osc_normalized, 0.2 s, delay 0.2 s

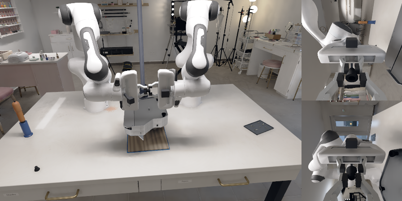R 480 -2 319, 0 100 0, 0 0 -100, 13. L 479 28 319, 0 -100 0, 0 0 -100, 30. Camera 1289 -27 695, -88 6 -47, 7 100 -2

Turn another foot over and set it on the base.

[0.000, 0.000, 0.000, 0.000, 0.000, 0.000, 0.24, 0.000, 0.000, 0.000, 0.000, 0.000, 0.000, 1.00]
